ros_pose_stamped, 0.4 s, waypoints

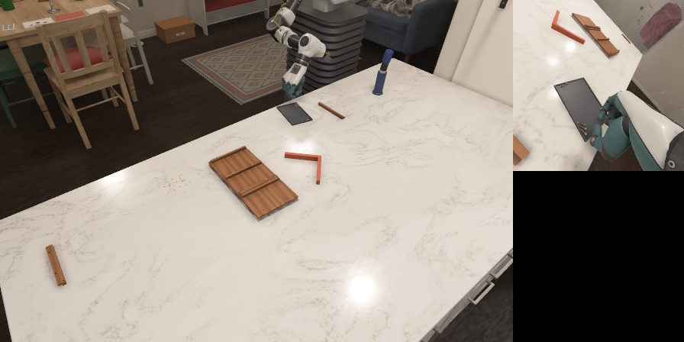R 423 -621 44, -1 0 -100, 24 -97 0, 1, tips 18 35 106, 19 59 108, 6 43 74, -10 40 66, -21 39 60. Base. Camera 1413 -1541 832, -60 43 -67, 59 81 -1
pose: {position: {x: 0.4235, y: -0.6215, z: 0.0439}, orientation: {x: 0.992, y: 0.123, z: -0.004, w: 0.000}}
gripper: {position: 0.0008}
thumb: {thumb_x: 0.0176, thumb_y: 0.0351, thumb_z: 0.1065}
index: {index_x: 0.0187, index_y: 0.0586, index_z: 0.1080}
middle: {middle_x: 0.0059, middle_y: 0.0431, middle_z: 0.0745}
ring: {ring_x: -0.0099, ring_y: 0.0400, ring_z: 0.0663}
little: {little_x: -0.0212, little_y: 0.0390, little_z: 0.0598}
base: {forward: 0.0000, left: 0.0000, turn_left: 0.000}

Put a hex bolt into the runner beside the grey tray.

pose: {position: {x: 0.4295, y: -0.6212, z: 0.0308}, orientation: {x: 0.983, y: 0.183, z: -0.005, w: -0.012}}
gripper: {position: 0.0009}
thumb: {thumb_x: 0.0176, thumb_y: 0.0350, thumb_z: 0.1065}
index: {index_x: 0.0183, index_y: 0.0593, index_z: 0.1080}
middle: {middle_x: 0.0056, middle_y: 0.0432, middle_z: 0.0740}
ring: {ring_x: -0.0097, ring_y: 0.0401, ring_z: 0.0668}
little: {little_x: -0.0203, little_y: 0.0390, little_z: 0.0598}
base: {forward: 0.0000, left: -0.0001, turn_left: 0.000}
